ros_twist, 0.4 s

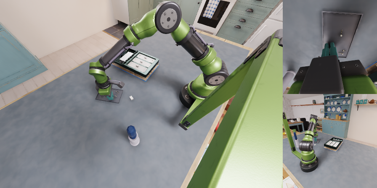R 372 336 19, 0 0 -100, 71 -70 0, 7. Camera 27 448 533, 36 -41 -84, -75 -67 0

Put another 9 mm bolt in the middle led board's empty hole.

twist: {linear: {x: 0.007, y: 0.005, z: 0.000}, angular: {x: 0.00, y: 0.00, z: 0.00}}
gripper: {position: 0.004}
